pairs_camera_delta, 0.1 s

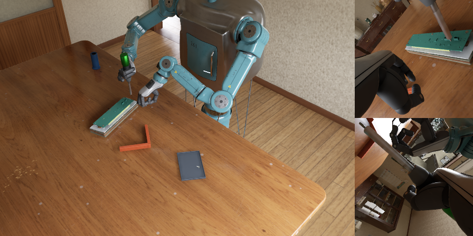R -268 -180 1510, -61 52 -60, 79 29 -54, 0, tips 35 64 103, 20 38 67, 5 38 66. L -132 -55 1567, 1 77 64, 85 -35 40, 2, tips 18 -34 107, 18 -60 108, 6 -44 74. Base. Camera 1044, -1 -77 -64

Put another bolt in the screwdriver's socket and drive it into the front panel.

R: position x=-1 y=+3 z=+16 rotation rx=+1.1 ry=-1.0 rz=+2.2 thumb thumb_x=-1 thumb_y=+1 thumb_z=-1 index index_x=+1 index_y=+9 index_z=-10 middle middle_x=+0 middle_y=+8 middle_z=-8 | L: position x=+0 y=+0 z=+0 rotation rx=+0.2 ry=-0.3 rz=-0.1 grip=+1 thumb thumb_x=+0 thumb_y=+0 thumb_z=+0 index index_x=+0 index_y=+0 index_z=+0 middle middle_x=+0 middle_y=+0 middle_z=+0 | base forward=+0 left=+0 turn_left=+0.0
